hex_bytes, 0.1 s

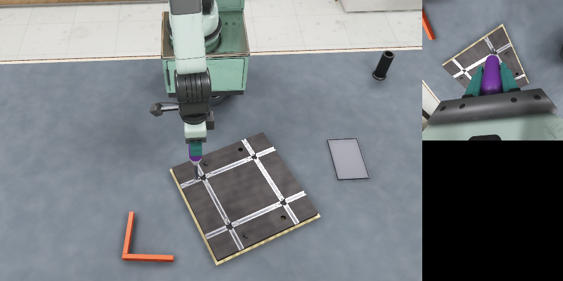R -39 872 613, 0 100 0, -9 0 100, 34. Camera 1071, 0 81 58, 100 0 0

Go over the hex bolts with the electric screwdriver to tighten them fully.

7FA801824800800800BD3
